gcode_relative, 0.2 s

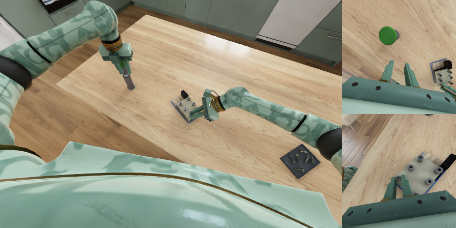R 418 -41 55, -15 69 -71, 98 19 -1, 15. L 510 301 191, 0 0 -100, 19 -98 0, 29. Base. Camera 126 12 601, 45 9 -89, 19 -98 0

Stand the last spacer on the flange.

T1 G91 G1 X0.4 Y0.0 Z-3.1 A0.0 B0.0 C0.0 S0.0
